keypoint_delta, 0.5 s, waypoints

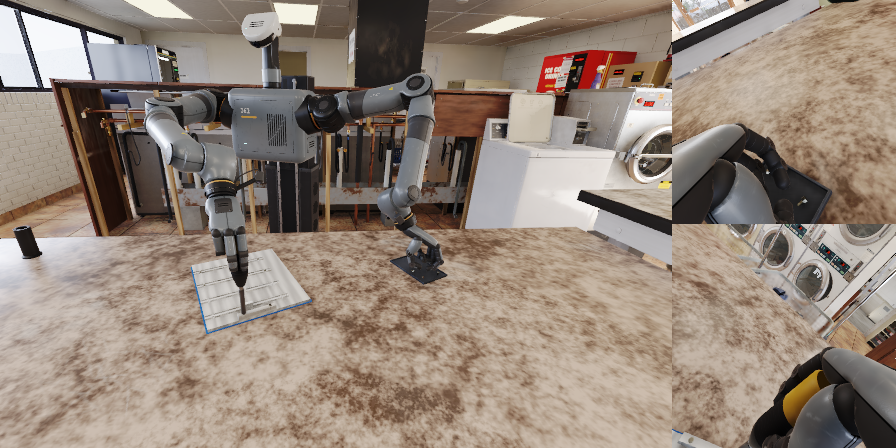R -201 328 581, 3 100 -3, 33 -4 -94, 27, tips 18 27 123, 26 71 124, 6 70 124, -14 42 56. L 264 464 783, -5 97 -25, -100 -5 1, 1, tips 17 -34 108, 25 -59 109, 6 -44 74, -13 -40 67. Base. Camera 1245, 1 38 92, 100 -2 0

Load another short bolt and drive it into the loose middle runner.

R500506500505499487495500516t503533487i500483495m499484494r500500500 L500501499504500501495500501t500500500i500500500m500500500r500500499
